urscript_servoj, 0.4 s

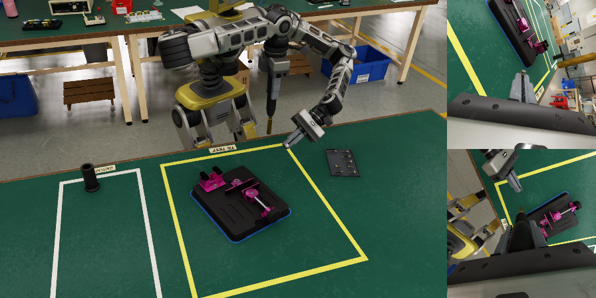R joints 111 30 -89 110 -68 95 13, 365 -76 286, 0 0 -100, 92 -38 0, 34. L joints 56 42 -83 101 -60 36 -23, 392 -12 78, -6 -89 -46, -71 -29 64, 4. Torso joints 371. Base. Camera 1107 -809 841, -64 48 -60, 60 80 0
servoj([1.9416, 0.5292, -1.5454, 1.9112, -1.1926, 1.6626, 0.2211]) # right
rq_move(176) # right
servoj([0.9836, 0.7330, -1.4491, 1.7577, -1.0447, 0.6301, -0.3941]) # left
rq_move(247) # left
set_torso([0.371])
set_base([0.000, 0.000, 0.0000])

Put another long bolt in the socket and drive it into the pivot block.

servoj([1.9215, 0.4997, -1.5572, 1.9114, -1.2156, 1.6364, 0.2434]) # right
rq_move(199) # right
servoj([0.9902, 0.7651, -1.6303, 1.9484, -1.3604, 0.1352, -0.4201]) # left
rq_move(255) # left
set_torso([0.372])
set_base([0.000, 0.000, 0.0001])
